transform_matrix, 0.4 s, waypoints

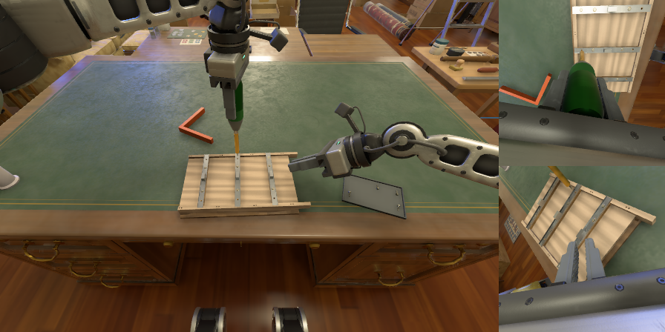R 433 -110 91, 24 75 -61, 76 -54 -36, 12. L 506 33 202, -1 0 -100, -98 21 1, 37. Base. Head 0 50. Camera 117 0 465, 64 0 -77, 0 -100 0
right matrix: 0.601 0.763 0.237 0.433 0.382 -0.536 0.753 -0.110 0.702 -0.362 -0.614 0.091; gripper: 0.012
left matrix: -0.206 -0.978 -0.007 0.506 -0.979 0.206 0.001 0.033 0.000 0.007 -1.000 0.202; gripper: 0.037
base: 0.000 0.000 0.000
head: -0.002 0.872

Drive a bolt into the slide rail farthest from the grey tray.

right matrix: 0.777 0.570 0.267 0.428 0.334 -0.733 0.593 -0.145 0.534 -0.372 -0.759 0.085
left matrix: -0.206 -0.979 -0.008 0.506 -0.979 0.206 0.001 0.033 0.001 0.008 -1.000 0.204; gripper: 0.000
head: -0.001 0.872
